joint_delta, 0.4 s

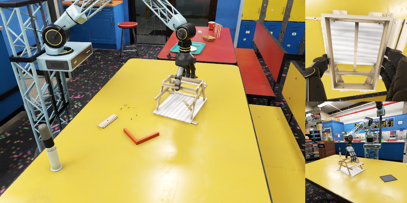R joints -13 50 -31 84 29 54 -96, 823 -90 166, 0 0 -100, 35 94 0, 129, tips 0 -79 177, 30 73 179, 0 73 179, -30 73 179. Torso joints 510. Base. Camera 826 -1326 729, -12 86 -49, 99 14 -1

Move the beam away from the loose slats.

R500497500500499502501485t500510501i500494500m500493500r500492500 B500500500
